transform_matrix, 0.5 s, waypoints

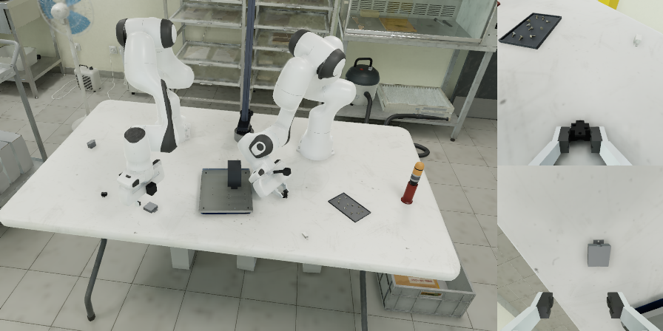R 611 -293 92, 0 0 -100, -92 40 0, 61. L 410 221 18, 41 67 -61, 85 -52 0, 22. Camera 1648 196 1075, -80 -8 -60, -13 99 4
right matrix: -0.399 -0.917 0.002 0.611 -0.917 0.399 -0.004 -0.293 0.003 -0.004 -1.000 0.092; gripper: 0.061
left matrix: 0.320 0.852 0.415 0.410 0.523 -0.524 0.673 0.221 0.790 0.002 -0.613 0.018; gripper: 0.022

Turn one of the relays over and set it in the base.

left matrix: 0.322 0.851 0.415 0.410 0.522 -0.525 0.672 0.221 0.790 0.001 -0.613 0.018; gripper: 0.019
